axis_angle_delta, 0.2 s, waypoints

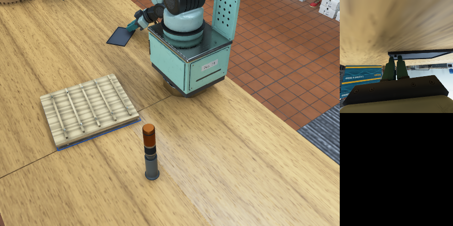R -3 -473 24, 48 -63 -61, 74 66 -11, 10. Camera 645 818 912, -39 -57 -73, -82 57 -1

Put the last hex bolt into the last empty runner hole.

position: 0.0 0.0 0.0; rotation: 0.09 0.90 -0.43 0.3; gripper: 0.0
